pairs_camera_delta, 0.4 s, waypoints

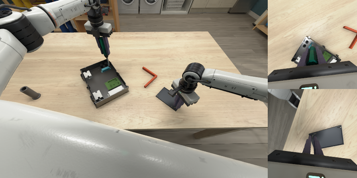R 249 94 579, 11 59 80, -35 -73 59, 11. L -180 -235 639, 1 54 84, 96 23 -15, 29. Base. Camera 569, 0 -54 -84

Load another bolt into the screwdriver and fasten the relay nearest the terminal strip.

R: position x=-2 y=+7 z=+10 rotation rx=-0.2 ry=+0.4 rz=+0.3 | L: position x=+0 y=+8 z=+13 rotation rx=+0.1 ry=+0.1 rz=+0.0 grip=-29
